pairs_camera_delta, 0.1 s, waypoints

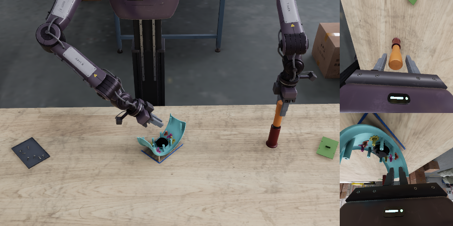R -43 40 1581, 67 43 61, -28 -62 74, 13. L 429 -20 1495, -1 75 66, 1 66 -75, 53. Base. Camera 1176, 0 -75 -66

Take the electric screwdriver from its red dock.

R: position x=-66 y=+2 z=-6 rotation rx=-1.1 ry=-3.0 rz=+4.8 | L: position x=+0 y=+23 z=+23 rotation rx=-0.1 ry=+0.3 rz=+0.1 | base forward=+0 left=+1 turn_left=+0.0
